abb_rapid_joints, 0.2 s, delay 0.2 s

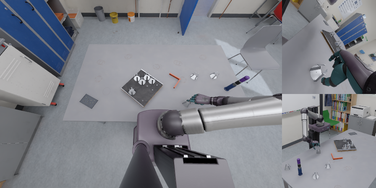R joints 85 62 20 94 18 66 -165, 280 -280 88, 27 18 -95, 19 95 24, 43, tips 15 7 124, 15 87 126, 7 44 74, -10 40 66, -22 40 59. Torso joints 746. Base. Camera 1 152 849, 42 1 -91, 1 -100 0
MoveAbsJ [84.9,62.5,19.9,93.9,18.4,65.9,-164.6], vmax, fine, tool0;
g_MoveTo 43.5;
Set_thumb [14.7,7.0,124.2];
Set_index [14.8,87.1,125.6];
Set_middle [6.6,43.8,74.3];
Set_ring [-9.7,40.2,66.1];
Set_little [-21.7,39.5,59.3];
Set_torso [745.9];
Set_base [0.0,0.0,0.0];

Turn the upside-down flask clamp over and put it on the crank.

MoveAbsJ [88.0,62.7,30.1,101.1,1.2,50.7,-163.9], vmax, fine, tool0;
g_MoveTo 44.1;
Set_thumb [14.9,7.1,124.2];
Set_index [14.8,86.8,125.6];
Set_middle [6.6,43.8,74.4];
Set_ring [-9.8,40.6,65.6];
Set_little [-21.6,39.5,59.4];
Set_base [0.0,0.2,0.0];
